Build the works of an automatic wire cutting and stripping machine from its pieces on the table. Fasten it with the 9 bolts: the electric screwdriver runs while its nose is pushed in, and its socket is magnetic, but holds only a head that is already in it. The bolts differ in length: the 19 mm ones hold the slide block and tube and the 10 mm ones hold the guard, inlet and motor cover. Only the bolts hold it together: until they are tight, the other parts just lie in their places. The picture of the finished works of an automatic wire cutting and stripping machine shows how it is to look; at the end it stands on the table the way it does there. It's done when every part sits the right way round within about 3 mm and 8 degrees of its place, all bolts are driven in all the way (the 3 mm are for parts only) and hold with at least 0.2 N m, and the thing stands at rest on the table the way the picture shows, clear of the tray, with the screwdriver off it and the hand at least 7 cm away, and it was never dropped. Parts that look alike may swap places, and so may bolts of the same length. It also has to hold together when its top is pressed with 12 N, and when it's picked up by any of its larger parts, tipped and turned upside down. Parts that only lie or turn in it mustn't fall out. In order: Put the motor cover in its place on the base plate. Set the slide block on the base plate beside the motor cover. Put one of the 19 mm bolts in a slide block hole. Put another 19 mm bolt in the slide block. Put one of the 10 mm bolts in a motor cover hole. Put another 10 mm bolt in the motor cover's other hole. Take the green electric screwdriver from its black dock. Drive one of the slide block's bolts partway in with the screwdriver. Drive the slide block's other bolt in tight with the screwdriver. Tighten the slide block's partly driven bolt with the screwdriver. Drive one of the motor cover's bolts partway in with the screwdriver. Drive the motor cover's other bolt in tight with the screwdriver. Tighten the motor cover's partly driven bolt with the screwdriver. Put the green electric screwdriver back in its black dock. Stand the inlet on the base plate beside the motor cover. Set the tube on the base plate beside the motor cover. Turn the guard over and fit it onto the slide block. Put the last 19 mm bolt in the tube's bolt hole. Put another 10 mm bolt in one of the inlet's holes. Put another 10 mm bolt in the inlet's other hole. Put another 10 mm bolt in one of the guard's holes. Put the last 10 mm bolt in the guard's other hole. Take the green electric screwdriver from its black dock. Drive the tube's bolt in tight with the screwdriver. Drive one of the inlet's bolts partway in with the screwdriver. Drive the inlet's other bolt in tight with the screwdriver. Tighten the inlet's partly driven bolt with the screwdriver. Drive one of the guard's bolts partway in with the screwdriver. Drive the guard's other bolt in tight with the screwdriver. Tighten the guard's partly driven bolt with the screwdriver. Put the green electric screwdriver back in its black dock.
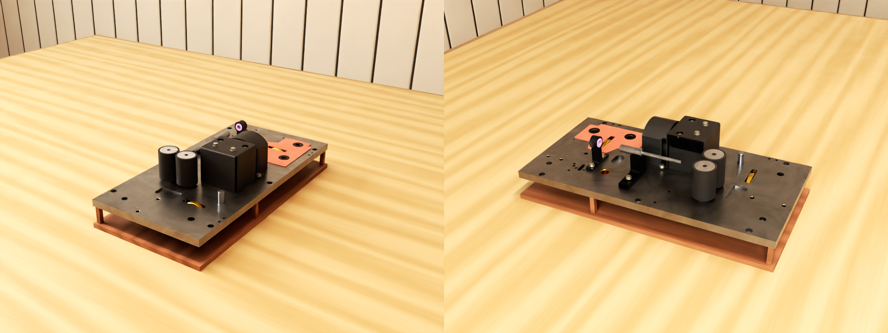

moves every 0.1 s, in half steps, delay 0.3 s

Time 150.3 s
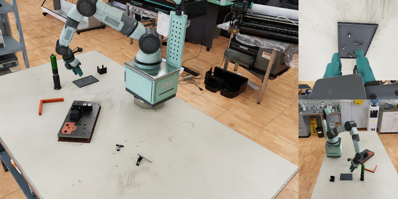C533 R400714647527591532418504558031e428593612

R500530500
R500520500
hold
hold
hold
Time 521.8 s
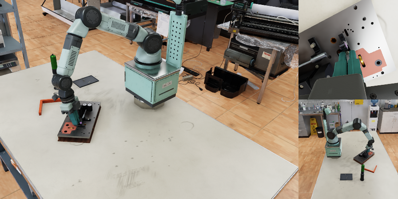C533 R420720529521598494471500404006e435599576

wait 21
R503504499
R503508499
R502508501
R502506501
R502504501
R500504500
R500504500
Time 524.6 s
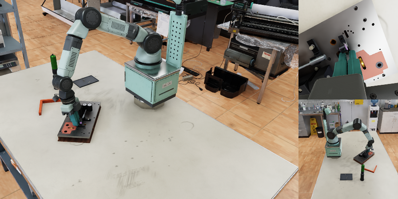C533 R420722529521598494471500404006e434600575

R500504500
R500504500
R500504500
hold
hold
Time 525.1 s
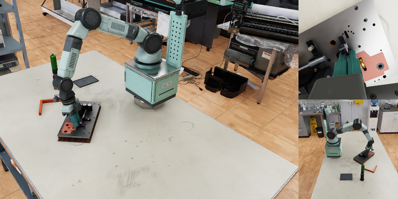C533 R421723529521598494471500404006e434601575

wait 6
R500500500500500500514
R500500500500500500506
hold
hold
hold
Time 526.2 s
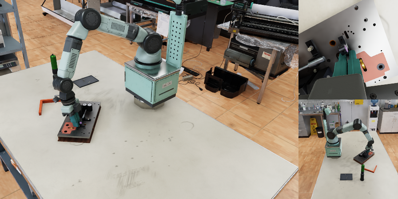C533 R421723529521598494471500404006e434601575

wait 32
R498496499
R497492501500500500504
R496480501
R495468503500500500503
R490452505500502500500
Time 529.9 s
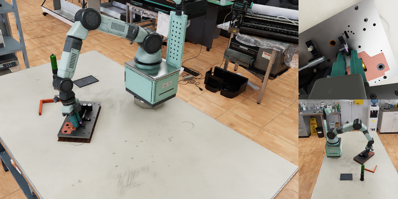C533 R421723529521598494471500404012e434601575

R488438511503506499500
R481424519505514497500
R475418526508520496500
R470412535510528495500
R467412544513534493500
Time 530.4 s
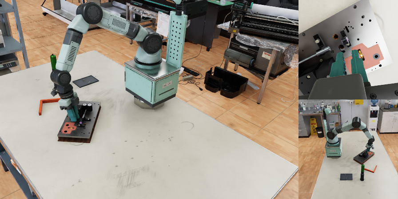C533 R418713530521598494469501405015e436594579

R467414546513536492505
R465414550513538492503
R467414551513538492500
R469412553515538492500
R471416554515538492500
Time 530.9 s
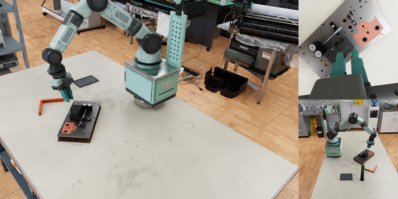C533 R411690540524597497445511417018e442582587

R471416558515540492500
R470420562518542491500
R472424562518544491500
R474428569519546491505
R476432570520548490503
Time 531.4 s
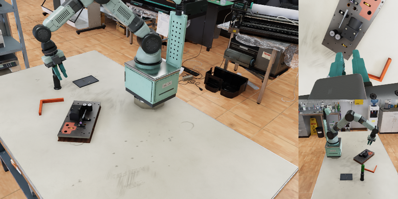C533 R403667555530595499421525444018e446574594

R477438572520548490500
R477446579521550488500
R481458580521552488500
R484470579521550488500
R485480581523550486500
